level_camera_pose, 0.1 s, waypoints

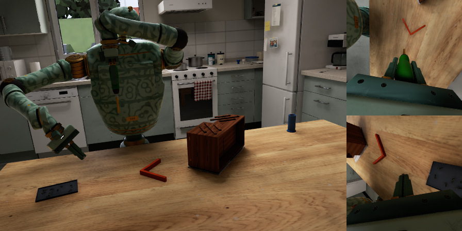R -387 415 943, 56 82 12, -60 50 -63, 2. L -236 139 1017, 0 100 0, 20 0 -98, 35. Base. Camera 538, -2 28 96, 100 7 0
R403604486556582512440550437002 L441535504500600500520500402035 B500500500

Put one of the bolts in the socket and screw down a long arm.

R408599488568572514459554426000 L441535504500600500520500402025
